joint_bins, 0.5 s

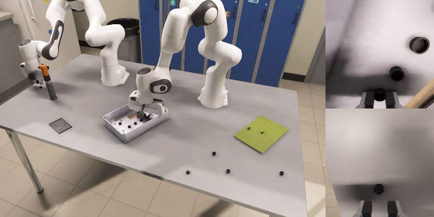R joints -125 48 60 133 -71 43 -192, 315 -771 45, 0 0 -100, 0 100 0, 21. L joints 24 23 15 146 -27 13 68, 369 53 30, 0 0 -100, 6 -100 0, 16. Camera 1345 541 880, -75 -30 -59, -37 93 -1

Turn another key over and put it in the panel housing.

136 135 117 123 120 124 132 65 128 128 128 128 128 128 128 0
